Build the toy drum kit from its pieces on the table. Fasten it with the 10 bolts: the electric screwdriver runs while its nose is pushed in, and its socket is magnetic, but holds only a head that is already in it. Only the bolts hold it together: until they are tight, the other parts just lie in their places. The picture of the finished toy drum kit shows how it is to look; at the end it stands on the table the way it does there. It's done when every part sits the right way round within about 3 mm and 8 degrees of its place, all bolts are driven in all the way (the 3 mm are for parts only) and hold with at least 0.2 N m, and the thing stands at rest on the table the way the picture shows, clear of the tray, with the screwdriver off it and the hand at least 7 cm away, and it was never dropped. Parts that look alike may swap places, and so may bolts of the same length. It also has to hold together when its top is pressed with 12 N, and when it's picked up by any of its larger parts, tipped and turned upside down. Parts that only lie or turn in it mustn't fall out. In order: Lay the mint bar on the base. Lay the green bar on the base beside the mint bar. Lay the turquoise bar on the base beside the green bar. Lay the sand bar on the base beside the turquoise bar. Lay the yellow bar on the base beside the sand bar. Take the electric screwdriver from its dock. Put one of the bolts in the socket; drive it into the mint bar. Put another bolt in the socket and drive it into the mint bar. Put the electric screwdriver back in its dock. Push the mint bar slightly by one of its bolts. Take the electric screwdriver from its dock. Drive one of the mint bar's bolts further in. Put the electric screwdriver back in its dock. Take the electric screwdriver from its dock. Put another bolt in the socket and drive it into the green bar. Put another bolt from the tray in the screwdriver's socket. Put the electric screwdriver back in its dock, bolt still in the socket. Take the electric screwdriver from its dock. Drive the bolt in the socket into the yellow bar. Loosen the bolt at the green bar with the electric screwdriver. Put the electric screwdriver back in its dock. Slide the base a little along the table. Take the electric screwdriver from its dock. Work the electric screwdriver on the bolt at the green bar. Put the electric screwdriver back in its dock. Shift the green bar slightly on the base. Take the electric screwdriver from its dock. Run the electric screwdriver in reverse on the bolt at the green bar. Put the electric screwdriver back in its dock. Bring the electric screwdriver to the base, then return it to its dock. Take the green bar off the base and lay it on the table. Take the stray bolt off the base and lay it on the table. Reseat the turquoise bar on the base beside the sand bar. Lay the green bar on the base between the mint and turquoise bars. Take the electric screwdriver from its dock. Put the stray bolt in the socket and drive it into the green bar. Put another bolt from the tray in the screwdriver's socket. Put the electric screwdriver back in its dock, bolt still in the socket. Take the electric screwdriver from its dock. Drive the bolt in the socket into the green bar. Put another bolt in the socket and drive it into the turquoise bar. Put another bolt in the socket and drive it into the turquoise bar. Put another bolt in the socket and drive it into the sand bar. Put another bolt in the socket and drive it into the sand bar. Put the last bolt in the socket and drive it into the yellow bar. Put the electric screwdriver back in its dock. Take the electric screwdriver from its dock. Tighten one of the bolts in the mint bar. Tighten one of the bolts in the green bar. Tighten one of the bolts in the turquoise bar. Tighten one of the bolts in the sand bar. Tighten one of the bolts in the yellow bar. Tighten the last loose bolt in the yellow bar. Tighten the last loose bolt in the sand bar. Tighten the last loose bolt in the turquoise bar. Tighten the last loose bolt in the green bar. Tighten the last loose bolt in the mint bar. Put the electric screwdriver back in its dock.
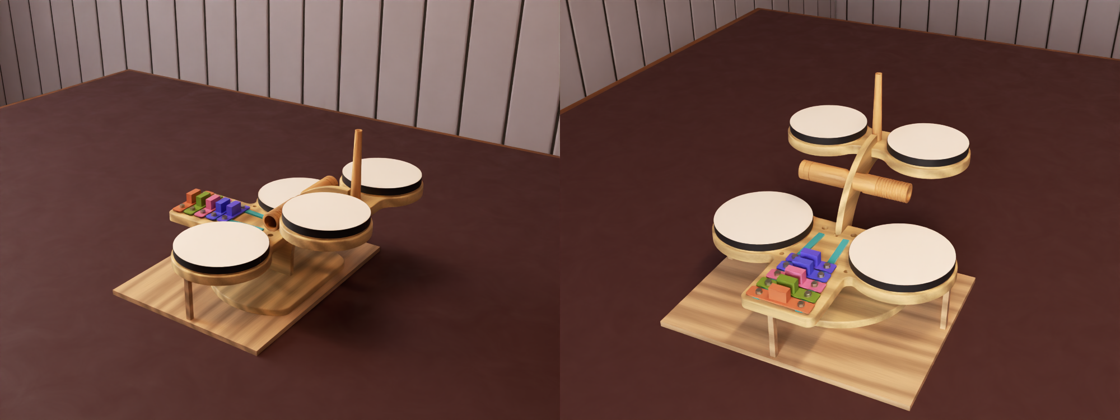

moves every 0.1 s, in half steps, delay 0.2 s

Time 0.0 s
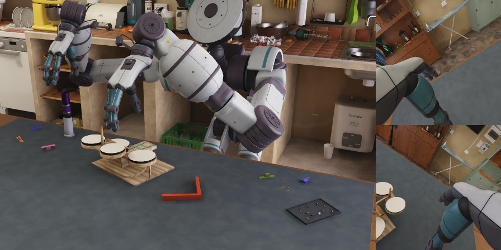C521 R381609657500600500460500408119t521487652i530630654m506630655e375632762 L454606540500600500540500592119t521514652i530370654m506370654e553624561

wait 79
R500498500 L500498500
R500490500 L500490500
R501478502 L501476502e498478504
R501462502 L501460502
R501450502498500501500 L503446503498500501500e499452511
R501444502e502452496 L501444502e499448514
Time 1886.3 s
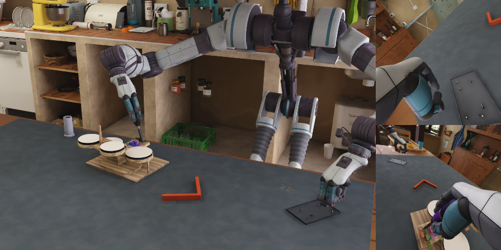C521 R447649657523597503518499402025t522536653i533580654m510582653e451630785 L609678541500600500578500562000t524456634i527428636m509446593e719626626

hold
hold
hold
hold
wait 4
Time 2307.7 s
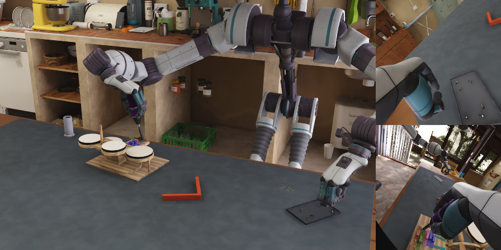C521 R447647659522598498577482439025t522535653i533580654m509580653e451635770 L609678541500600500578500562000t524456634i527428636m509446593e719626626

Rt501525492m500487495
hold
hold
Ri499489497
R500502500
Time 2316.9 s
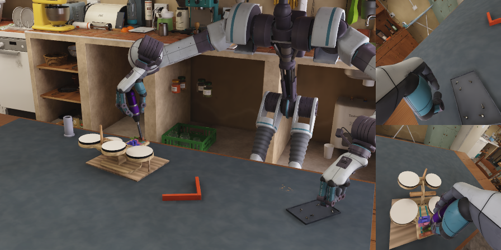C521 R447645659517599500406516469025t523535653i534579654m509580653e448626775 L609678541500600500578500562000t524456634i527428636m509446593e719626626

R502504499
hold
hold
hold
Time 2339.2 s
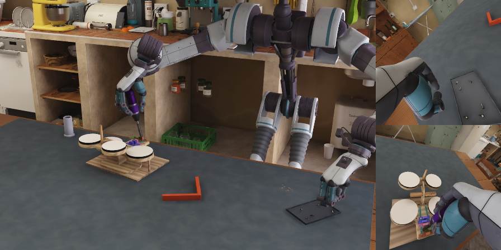C521 R446644658517598501407517468025t522535653i533579655m508581654e447625774 L609678540500600500578500562000t524456634i527428636m509446593e719626626

R502508499500500500500
R503504501
hold
hold
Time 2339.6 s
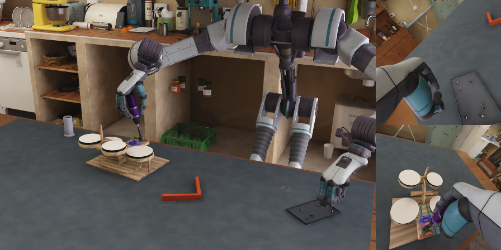C521 R447647658517598501407517468025t522535653i533579655m508581654e447626775 L609678540500600500578500562000t524456634i527428636m509446593e719626626

hold
Rt500523493
hold
hold
Rt501523493
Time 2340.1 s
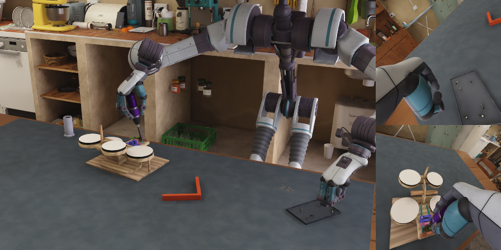C521 R447647658517598501407517468025t521535653i533579655m508581654e447626775 L609678541500600500578500563000t524456634i527428636m509446593e719626626

hold
hold
Rm500487495
hold
hold
Rt502523493
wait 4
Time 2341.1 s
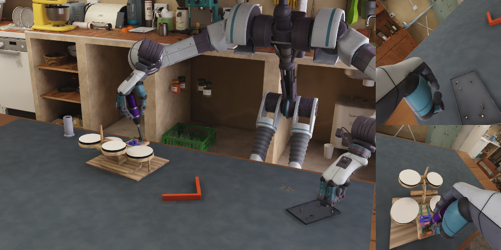C521 R447647658517598501407517468025t521535653i533579655m508581654e447626775 L609678541500600500578500562000t524456634i527428636m509446593e719626626

R500498500
R500500500
hold
R500500500
R500500500
R501502502
hold
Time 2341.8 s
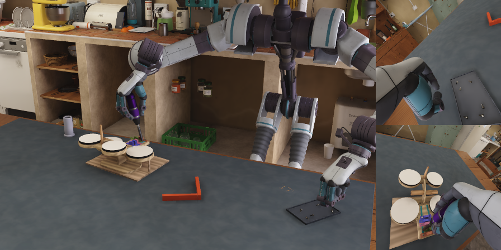C521 R447647658517598501407517468025t521535653i533579655m508581654e447626775 L609678541500600500578500562000t524456634i527428636m509446593e719626626

R500500500500498500500
R500500500497486499500
R501502502496476500500
R502500503494470501500
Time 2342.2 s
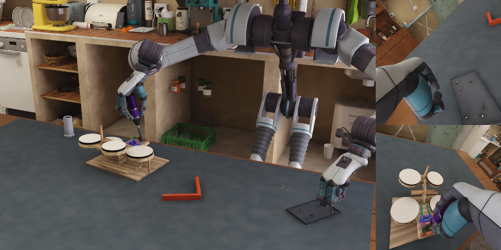C521 R447648658518598501407517467025t521535653i533579655m508581654e447625776 L609678541500600500578500563000t524456634i527428636m509446593e719626626

R501500502493468500500
R501500502492468498500
R501500502492470498500
R501500502493470500500i499489497
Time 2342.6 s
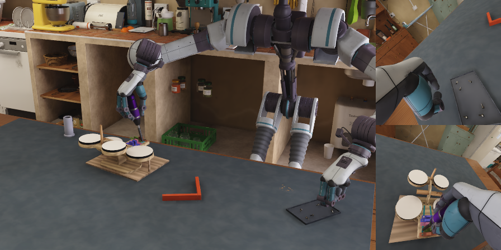C521 R447648658517599501417515447025t522535653i533580655m508581654e447621784 L609678541500600500578500562000t524456634i527428636m509446593e719626626

R499500503493468500500
R499500503493468500500
R498500501492470498500
R500500500492470498500
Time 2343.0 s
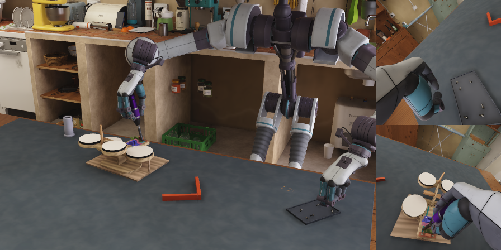C521 R447648659517599500431512429025t522535653i534579655m509581654e447616791 L609678541500600500578500562000t524456634i527428636m509446593e719626626

R500500500493470500500
R501500502493470500500
R501500502493468500500i498490497
R501500502492468498500
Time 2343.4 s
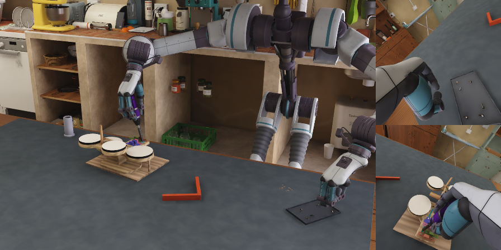C521 R447648659518598499450508413025t522535653i534579655m509581654e447612796 L609678541500600500578500562000t524456634i527428636m509446593e719626626

R501500502492470498500
R499500503493470500500
R499500503493470500500
R498500501493470500500
